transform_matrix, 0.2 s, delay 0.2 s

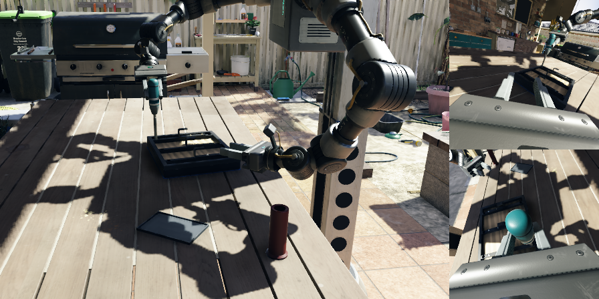R 549 -32 203, -16 75 -64, 98 20 -1, 36. L 313 323 131, 81 -58 -2, -58 -81 1, 40. Base. Camera 407 1458 543, -7 -94 -34, -100 7 2
right matrix: -0.122 0.980 -0.159 0.549 0.629 0.200 0.751 -0.032 0.768 -0.008 -0.640 0.203; gripper: 0.036
left matrix: 0.020 -0.582 0.813 0.313 -0.007 -0.814 -0.582 0.323 1.000 0.006 -0.021 0.131; gripper: 0.040
base: 0.000 0.000 0.000

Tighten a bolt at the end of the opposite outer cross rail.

right matrix: -0.122 0.980 -0.159 0.549 0.627 0.200 0.752 -0.032 0.769 -0.008 -0.639 0.228; gripper: 0.026
left matrix: 0.019 -0.582 0.813 0.312 -0.008 -0.813 -0.582 0.323 1.000 0.005 -0.020 0.131
